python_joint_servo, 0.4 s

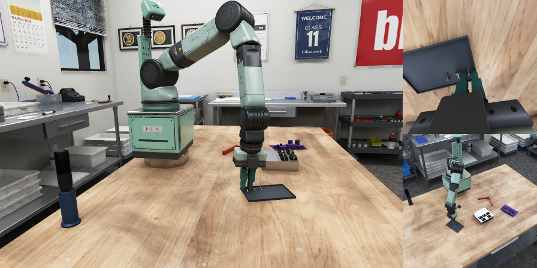R joints 19 59 -16 108 38 26 9, 359 -248 20, -9 8 -99, -96 -28 6, 12. Camera 391 -1065 372, -21 95 -22, 98 21 -2
arm.servo_j([0.330, 1.029, -0.286, 1.884, 0.664, 0.458, 0.161])
arm.gripper.move(0.012)

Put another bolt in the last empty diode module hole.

arm.servo_j([0.331, 1.031, -0.285, 1.884, 0.664, 0.457, 0.161])
arm.gripper.move(0.000)
